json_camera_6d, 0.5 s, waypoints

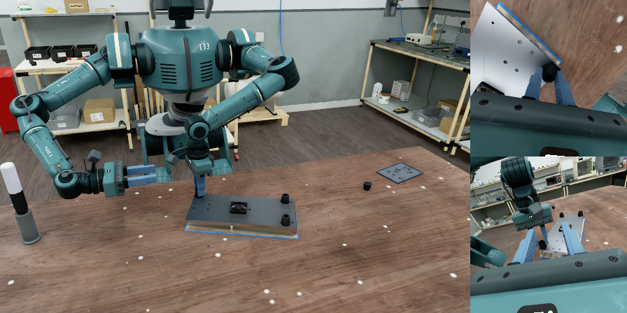R -229 47 948, 96 -12 26, 28 45 -85, 44. L -111 103 1078, -1 89 47, -42 -43 80, 23. Base. Camera 656, 1 -88 -47
{"right": {"position": [-0.229, 0.047, 0.948], "rotation": [0.014, -0.885, -0.466, 0.284, 0.450, -0.847], "gripper": 0.044}, "left": {"position": [-0.111, 0.103, 1.078], "rotation": [-0.909, 0.185, -0.373, -0.416, -0.427, 0.803], "gripper": 0.023}, "base": [0.000, 0.000, 0.000]}

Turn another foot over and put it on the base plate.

{"right": {"position": [-0.229, 0.047, 0.949], "rotation": [0.015, -0.886, -0.463, 0.287, 0.447, -0.847], "gripper": 0.044}, "left": {"position": [-0.111, 0.106, 1.079], "rotation": [-0.909, 0.185, -0.373, -0.416, -0.427, 0.803], "gripper": 0.001}, "base": [0.000, 0.000, 0.000]}
